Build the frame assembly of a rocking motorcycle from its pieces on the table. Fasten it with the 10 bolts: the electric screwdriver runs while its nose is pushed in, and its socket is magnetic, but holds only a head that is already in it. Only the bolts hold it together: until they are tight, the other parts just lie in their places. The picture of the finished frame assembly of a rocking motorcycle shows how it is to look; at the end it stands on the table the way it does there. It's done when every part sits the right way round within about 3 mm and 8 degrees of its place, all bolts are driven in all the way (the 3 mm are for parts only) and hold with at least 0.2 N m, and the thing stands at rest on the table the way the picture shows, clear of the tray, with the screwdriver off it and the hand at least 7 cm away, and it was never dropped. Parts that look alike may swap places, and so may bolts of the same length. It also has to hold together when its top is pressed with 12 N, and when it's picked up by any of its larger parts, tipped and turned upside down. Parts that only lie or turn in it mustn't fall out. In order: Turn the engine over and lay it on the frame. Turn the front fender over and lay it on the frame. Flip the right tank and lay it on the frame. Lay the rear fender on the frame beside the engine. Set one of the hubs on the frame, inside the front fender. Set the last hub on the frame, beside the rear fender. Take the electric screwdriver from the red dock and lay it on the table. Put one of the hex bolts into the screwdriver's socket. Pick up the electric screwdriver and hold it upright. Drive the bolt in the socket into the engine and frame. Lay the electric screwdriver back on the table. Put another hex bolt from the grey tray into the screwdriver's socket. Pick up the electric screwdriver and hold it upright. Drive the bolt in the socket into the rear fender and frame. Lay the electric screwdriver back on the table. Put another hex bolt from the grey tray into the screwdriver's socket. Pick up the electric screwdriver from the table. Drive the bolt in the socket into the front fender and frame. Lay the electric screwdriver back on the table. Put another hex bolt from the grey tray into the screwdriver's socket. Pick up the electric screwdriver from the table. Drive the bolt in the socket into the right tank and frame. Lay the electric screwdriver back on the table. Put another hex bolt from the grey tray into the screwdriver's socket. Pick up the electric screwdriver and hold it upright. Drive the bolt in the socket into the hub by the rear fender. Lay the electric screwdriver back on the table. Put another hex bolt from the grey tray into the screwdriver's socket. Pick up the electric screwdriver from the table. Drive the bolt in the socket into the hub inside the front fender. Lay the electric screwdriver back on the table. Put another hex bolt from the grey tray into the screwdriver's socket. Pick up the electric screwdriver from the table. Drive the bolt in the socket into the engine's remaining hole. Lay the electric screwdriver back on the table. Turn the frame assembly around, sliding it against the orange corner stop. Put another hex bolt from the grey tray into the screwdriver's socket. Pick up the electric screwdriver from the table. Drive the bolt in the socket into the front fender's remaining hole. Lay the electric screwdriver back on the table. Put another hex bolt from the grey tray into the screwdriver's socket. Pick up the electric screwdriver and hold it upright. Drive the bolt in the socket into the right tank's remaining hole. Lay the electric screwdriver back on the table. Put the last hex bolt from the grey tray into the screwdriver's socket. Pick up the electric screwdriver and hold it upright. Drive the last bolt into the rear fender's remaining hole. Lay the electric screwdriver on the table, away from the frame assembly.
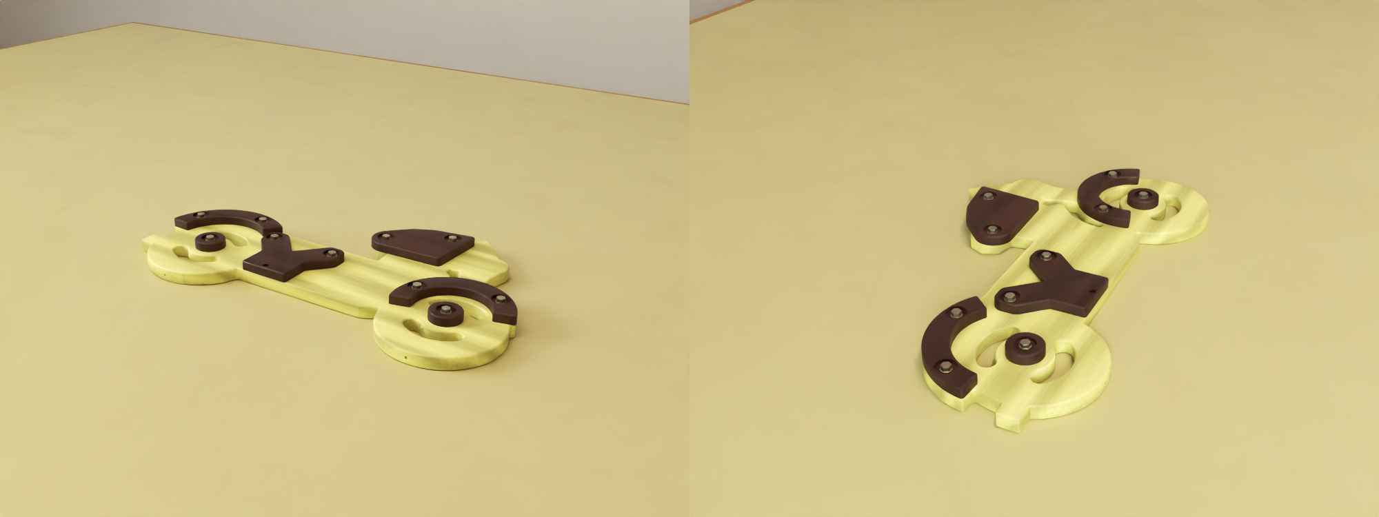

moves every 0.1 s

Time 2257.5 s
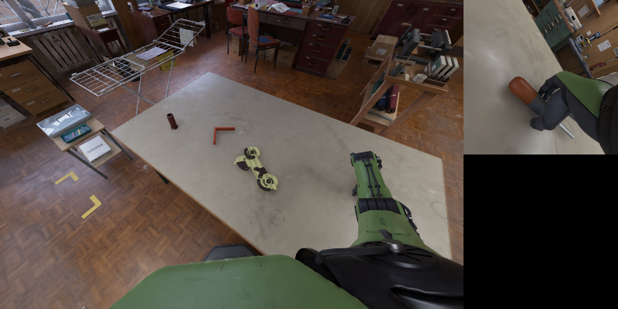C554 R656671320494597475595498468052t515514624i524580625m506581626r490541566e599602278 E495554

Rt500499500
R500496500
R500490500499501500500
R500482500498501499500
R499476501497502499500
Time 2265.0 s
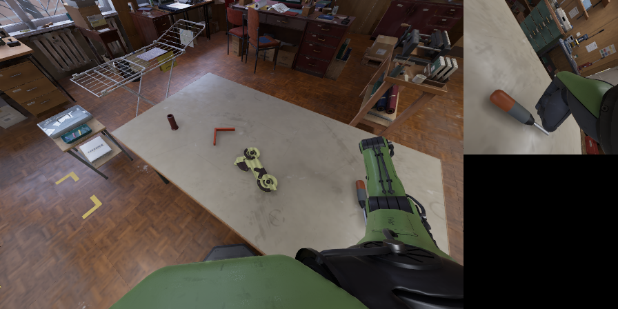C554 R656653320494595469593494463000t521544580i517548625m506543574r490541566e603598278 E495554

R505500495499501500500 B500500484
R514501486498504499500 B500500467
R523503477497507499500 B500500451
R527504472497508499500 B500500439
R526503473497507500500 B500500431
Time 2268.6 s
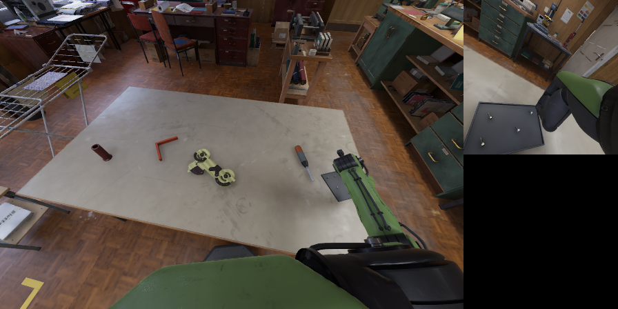C554 R639660325515599505596486475000t521544580i517548625m506543574r490541566e603609255 E495554

R482515500508497502500
R491516500504499503500
R496510501
hold
hold
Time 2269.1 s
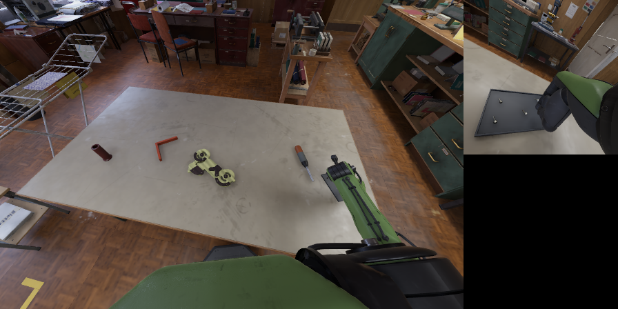C554 R634666325512598514597491476000t521544580i517548625m506543574r490541566e602611251 E495554

hold
hold
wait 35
R500502501
R502507505501499501500
R502513508501499503500
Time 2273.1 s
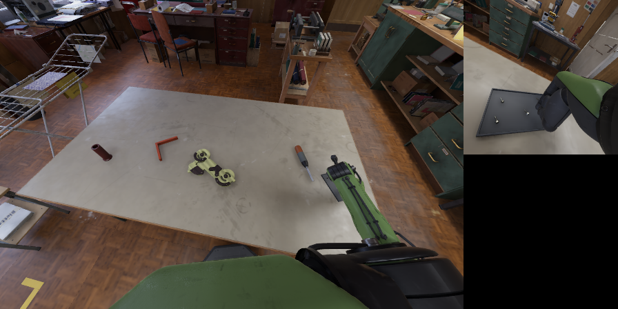C554 R634668327511598514597492477000t521544580i517548625m506543574r490541566e601611252 E495554

R502516507501499503500
R501514504
R500507502500499501500
R499502502500498500500
R498500501500497500500
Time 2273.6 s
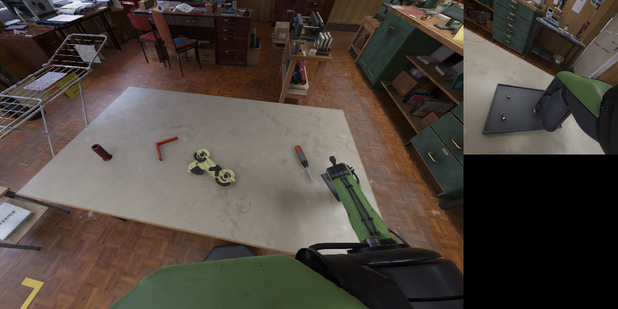C554 R634672329508599515598495479000t521544580i517548625m506543574r490541566e599613254 E495554

R498500501
R498500501500498500500
R498500501500497500500
R498500500500497500500
R498500501500497500500
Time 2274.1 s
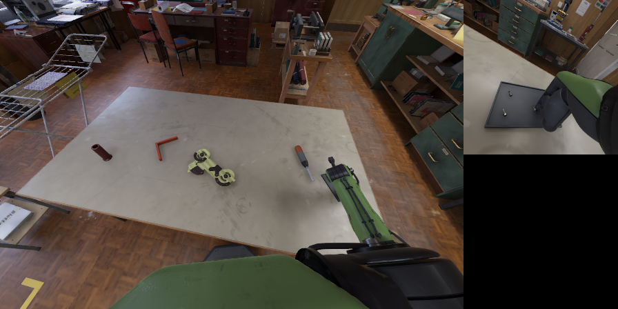C554 R633672329507599515599495484000t521544580i517548625m506543574r490541566e599613253 E495554

R498500501500497500500
R498500501500497500500
R498500501500497500500
R498500501
R498500501500498500500
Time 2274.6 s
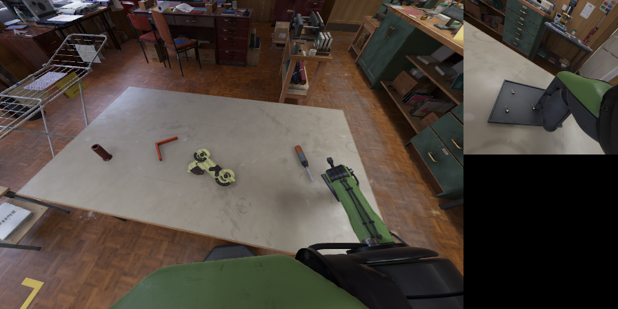C554 R632672330506599515599495488000t521544580i517548625m506543574r490541566e599613252 E495554

R498500502500497500500
R498500502500497500500
R498499502500497500500
R498499502500497500500
R498499502500497500500
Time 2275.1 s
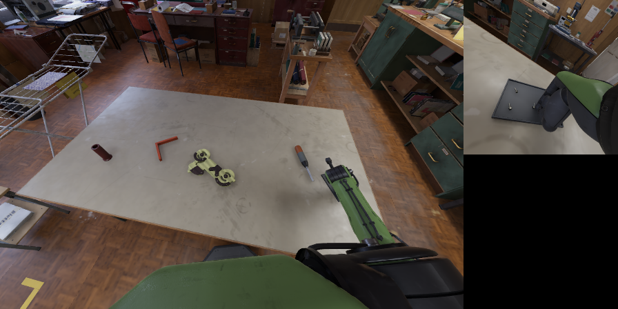C554 R631672331506599516600495494000t521544580i517548625m506543574r490541566e599613251 E495554

R498500503501497500500
R499500503501497500500
R499500503500498500500
R499500503500498500500
R499500504500497500500
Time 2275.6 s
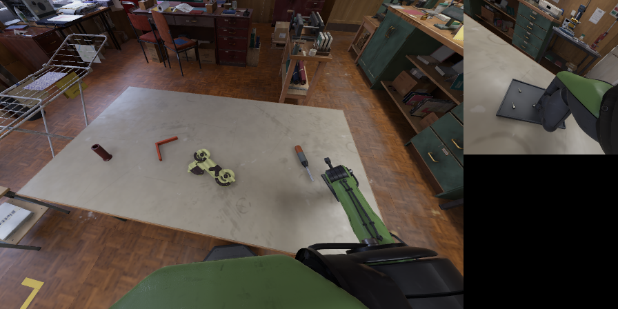C554 R631672332505599517600495499000t521544580i517548625m506543574r490541566e599613251 E495554

R499500504500497500500
R499500504500497500500
R500500505500497500500
R501500506500497500500
R502500506
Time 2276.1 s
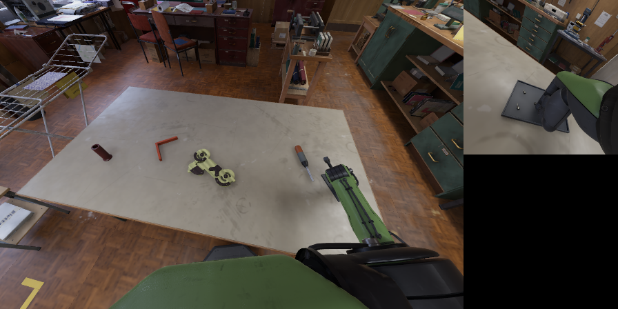C554 R631672335504599517600495504000t521544580i517548625m506543574r490541566e599613252 E495554

R503500506500499500500
R504499507
R505499506
R505498503500501500500
R503493501500501499500
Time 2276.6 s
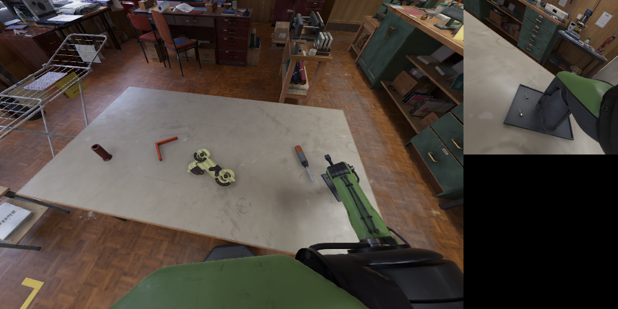C554 R633672337504599517600495504000t521544580i517548625m506543574r490541566e599613255 E495554

R502486498500501498500
R501480492500501496500
R502478487500501495500
R502480486499501495500
R502484489499501496500
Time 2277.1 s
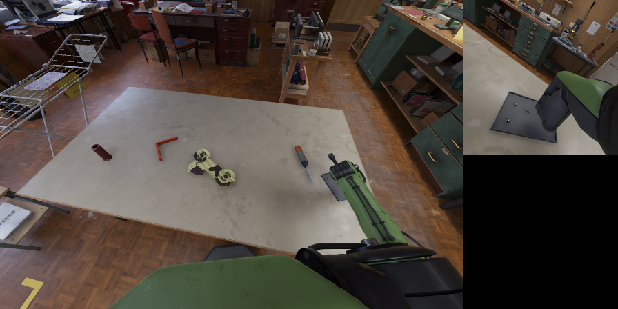C554 R634662333512598516599488502000t521544580i517548625m506543574r490541566e604609251 E495554

R501491494
hold
R500500500500500500500
hold
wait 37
R500499496499497499500
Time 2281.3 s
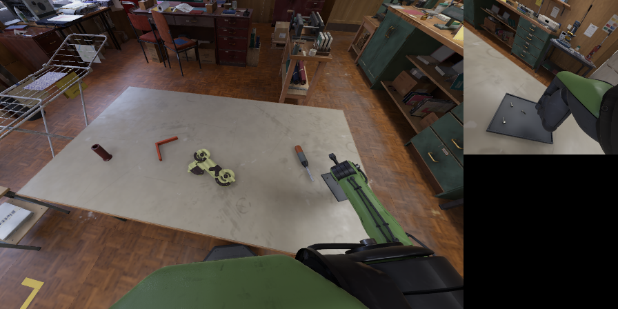C554 R634661331513598516599486502000t521544580i517548625m506543574r490541566e605608250 E495554

R501499490497494497500
R501498483495490495500
R499498480494487495500
R497498479492485495500
R495498479492484495500
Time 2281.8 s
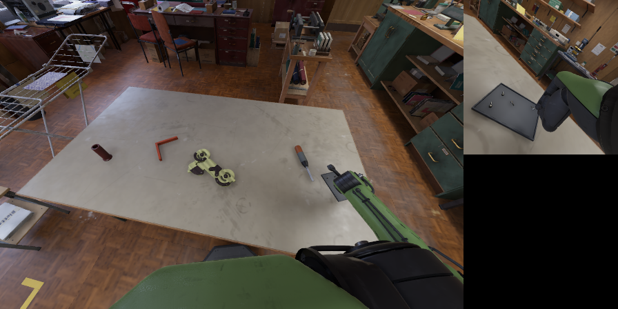C554 R635660323518598510596480522000t521544580i517548625m506543574r490541566e611602241 E495554

R492499479491484495500
R491500480491485496500
R491500484493487497500
R491501487494490498500
R493501492496494499500
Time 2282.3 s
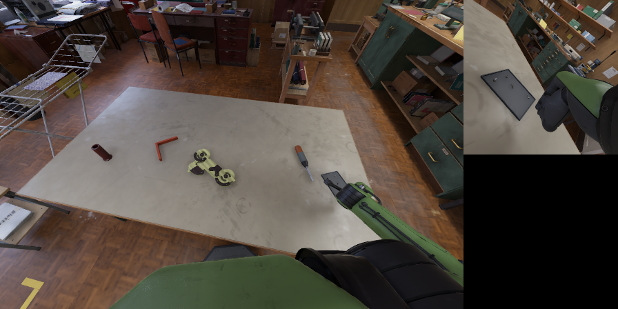C554 R630659313523597501585479549000t521544580i517548625m506543574r490541566e617592233 E495554

R497501497
hold
hold
hold
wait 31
Rt500500505i499506502
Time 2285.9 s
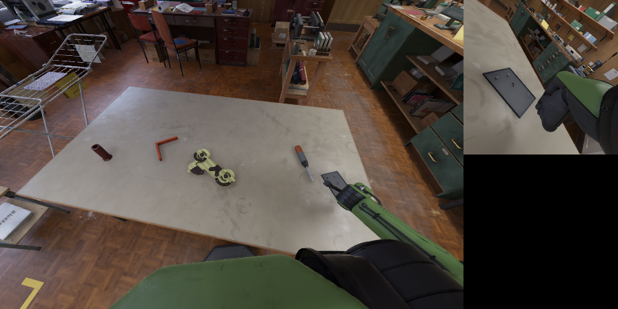C554 R630659313523597501584479550000t521544580i517548625m506543574r490541566e617592233 E495554

Rt499496523i498523504
Rt497475540i498539503
Rt495452537i499547498
Rt496450519
Rt498469503i500523495
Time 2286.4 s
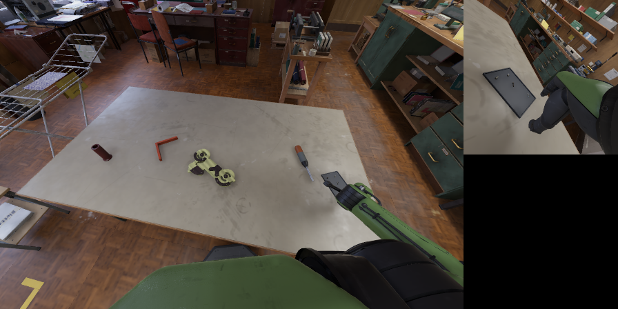C554 R630659313523597501584479550041t517511625i515589628m506543574r490541566e617592233 E495554

Rt499487498
Rt499494499
hold
hold
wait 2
R502500502501502500500t500513502i500492502
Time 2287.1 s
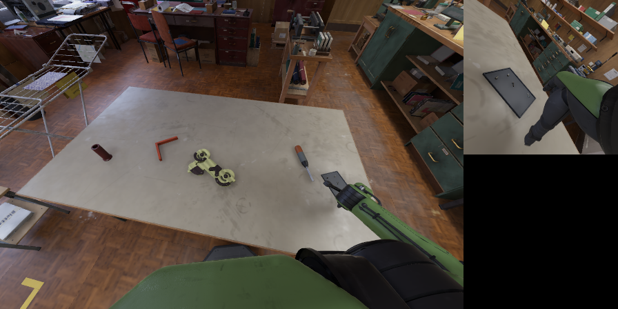C554 R630659313523597501584479550072t515488623i515606624m506543574r490541566e617592233 E495554

R505501505503505501500t500517501i500488502
R509502509504508501500t500514498i500488501
R511502512505511502500t500510493i500489494
R512503514506514502500t501511486i500489489
R511504515507515503500t501510485i501488483
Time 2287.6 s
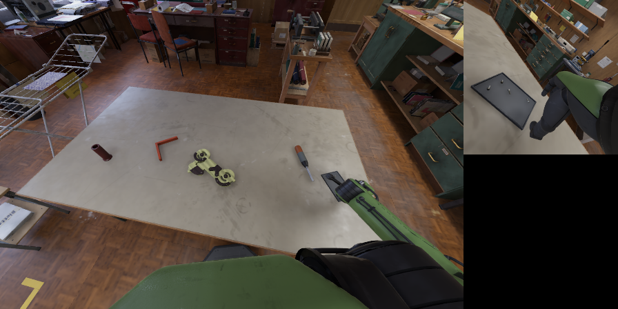C554 R634661318521598504592479534040t515510617i515585620m506543574r490541566e614598237 E495554

R509505515507515504500t501511489i501490488
R507506516507515504500t501511495i501490494
R504506517506514505500t501509498i501490498
R501507518506514505500t501510499i502487499
R498507518505514506500i501495500
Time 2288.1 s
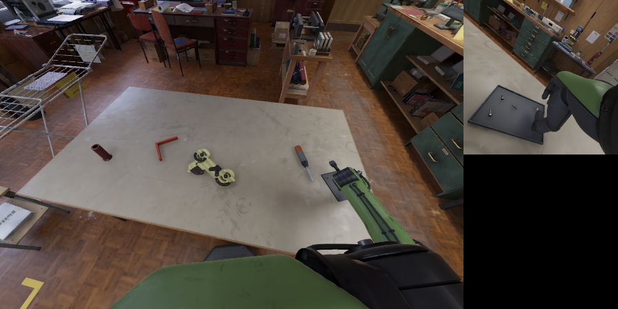C554 R637664327514598511599485506015t517526606i517568608m506543574r490541566e606607247 E495554

R496507518505513506500i501495500
R495509514504510506500t500502500i500499500
R496512509503507505500t499495500i500496499m500500499
R497511505t500499499i501494498m500500497r500500497
R499506502t500501499i501494498m500500497
